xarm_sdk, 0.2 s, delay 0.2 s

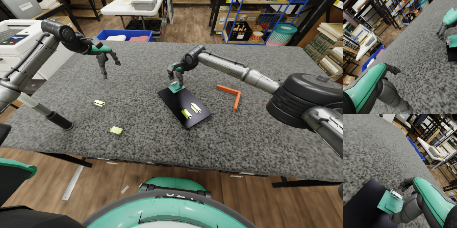R 645 41 64, 0 -2 -100, 78 63 -1, 72, tips 15 4 125, 24 90 125, 7 90 125, -10 40 66, -21 39 59. L 595 348 162, 0 0 -100, -98 18 0, 95, tips 15 9 124, 23 -101 126, 6 -103 125, -10 -40 66, -21 -39 60. Base. Camera 137 8 509, 55 7 -83, 10 -99 -1
right.set_servo_cartesian([645.1, 41.5, 63.6, -179.5, 0.7, 129.0])
right.set_gripper_position(636)
right.move_thumb(14.9, 3.6, 124.8)
right.move_index(24.0, 90.3, 125.2)
right.move_middle(6.8, 90.4, 125.3)
right.move_ring(-10.0, 40.1, 65.9)
right.move_little(-21.4, 39.3, 59.1)
left.set_servo_cartesian([594.6, 348.1, 161.7, 179.8, 0.1, -100.6])
left.set_gripper_position(843)
left.move_thumb(15.0, 8.7, 124.1)
left.move_index(23.3, -100.5, 126.0)
left.move_middle(6.2, -102.5, 125.2)
left.move_ring(-9.7, -40.2, 66.0)
left.move_little(-21.3, -39.3, 59.6)
base.move(0.0, 0.0, 0.0)

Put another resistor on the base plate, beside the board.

right.set_servo_cartesian([645.0, 42.1, 82.5, -179.4, 0.7, 129.0])
right.set_gripper_position(671)
right.move_thumb(14.9, 1.2, 124.7)
right.move_index(24.0, 91.4, 125.2)
right.move_middle(6.8, 91.6, 125.3)
right.move_ring(-10.0, 40.1, 66.0)
right.move_little(-21.3, 39.5, 58.5)
left.set_servo_cartesian([594.7, 348.1, 161.8, 179.8, 0.1, -100.6])
left.move_thumb(15.1, 8.2, 124.4)
left.move_index(23.4, -101.6, 125.9)
left.move_middle(6.2, -101.7, 126.0)
left.move_ring(-9.8, -40.3, 65.7)
left.move_little(-21.2, -39.3, 59.1)
